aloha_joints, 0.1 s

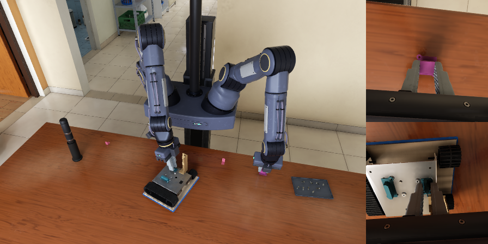R joints -40 56 -23 107 25 23 110, 425 6 73, 5 19 -98, -96 29 1, 11. L joints 16 45 -22 108 -18 37 -13, 307 388 22, -34 0 -94, -1 100 0, 22. Torso joints 535. Base. Camera 1143 244 915, -76 -20 -62, -24 97 -1
[0.271, 0.787, -0.392, 1.880, -0.314, 0.654, -0.234, 0.20, -0.698, 0.973, -0.401, 1.860, 0.432, 0.403, 1.918, 0.10, 0.535, 0.000, 0.000, 0.000]

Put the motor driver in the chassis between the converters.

[0.272, 0.788, -0.391, 1.880, -0.314, 0.654, -0.234, 0.00, -0.703, 0.971, -0.403, 1.860, 0.432, 0.407, 1.922, 0.10, 0.535, 0.000, 0.000, 0.000]
